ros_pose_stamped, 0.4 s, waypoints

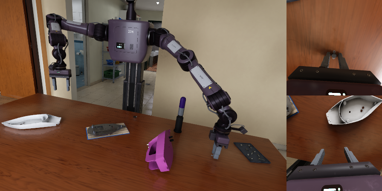R 406 -298 173, 0 0 -100, 35 -94 0, 65. L 475 617 14, 0 0 -100, 100 4 0, 27. Base. Camera 1187 418 493, -92 -23 -32, -27 96 8
right_pose: {position: {x: 0.4055, y: -0.2985, z: 0.1725}, orientation: {x: 0.984, y: 0.179, z: -0.001, w: 0.002}}
right_gripper: {position: 0.0647}
left_pose: {position: {x: 0.4755, y: 0.6170, z: 0.0138}, orientation: {x: -0.693, y: -0.721, z: 0.001, w: 0.001}}
left_gripper: {position: 0.0266}
base: {forward: 0.0000, left: 0.0000, turn_left: 0.000}

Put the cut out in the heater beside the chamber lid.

right_pose: {position: {x: 0.4055, y: -0.2983, z: 0.1725}, orientation: {x: 0.984, y: 0.180, z: -0.001, w: 0.002}}
left_pose: {position: {x: 0.4754, y: 0.6175, z: 0.0139}, orientation: {x: -0.693, y: -0.721, z: 0.001, w: 0.001}}
left_gripper: {position: 0.0000}
base: {forward: 0.0000, left: 0.0001, turn_left: 0.000}
